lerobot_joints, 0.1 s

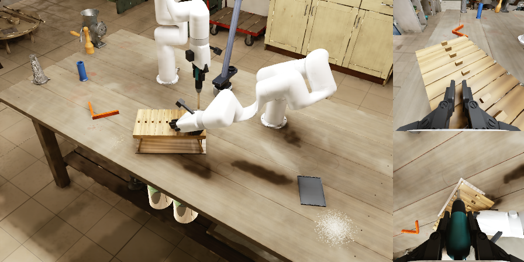R joints 34 -1 22 105 1 76 -100, 324 62 307, 0 0 -100, 41 91 0, 31. L joints -61 54 81 139 26 15 -104, 486 53 140, 5 -87 -49, -100 -6 0, 12. Camera 1419 793 1126, -63 -42 -65, -56 83 0
{"right_j1.pos": 34.0, "right_j2.pos": -1.4, "right_j3.pos": 21.7, "right_j4.pos": 105.4, "right_j5.pos": 0.6, "right_j6.pos": 75.9, "right_j7.pos": -100.0, "right_grip.pos": 35, "left_j1.pos": -60.6, "left_j2.pos": 53.8, "left_j3.pos": 81.1, "left_j4.pos": 138.8, "left_j5.pos": 25.8, "left_j6.pos": 14.7, "left_j7.pos": -104.0, "left_grip.pos": 13}

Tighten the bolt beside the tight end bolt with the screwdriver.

{"right_j1.pos": 33.9, "right_j2.pos": -1.5, "right_j3.pos": 21.6, "right_j4.pos": 106.2, "right_j5.pos": 0.6, "right_j6.pos": 75.3, "right_j7.pos": -100.2, "right_grip.pos": 0, "left_j1.pos": -60.2, "left_j2.pos": 53.6, "left_j3.pos": 80.4, "left_j4.pos": 138.9, "left_j5.pos": 25.8, "left_j6.pos": 14.5, "left_j7.pos": -103.9, "left_grip.pos": 14}
